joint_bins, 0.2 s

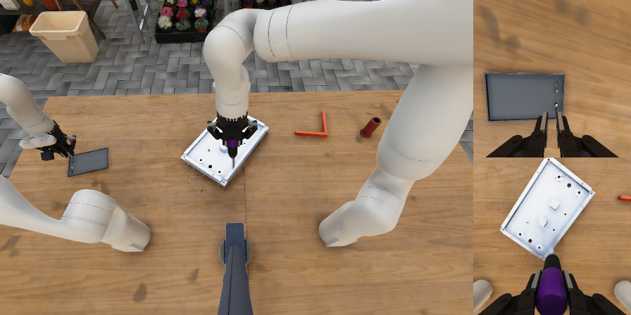R joints 51 15 -7 101 3 64 -60, 276 1 251, 2 1 -100, 0 -100 -1, 31. L joints -81 56 -68 111 66 64 147, 357 619 70, -4 8 -100, -26 96 9, 12. Camera -94 -2 808, 49 -1 -87, -2 -100 0

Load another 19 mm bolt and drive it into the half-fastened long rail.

128 128 128 128 128 128 128 1 130 131 135 131 140 123 125 37
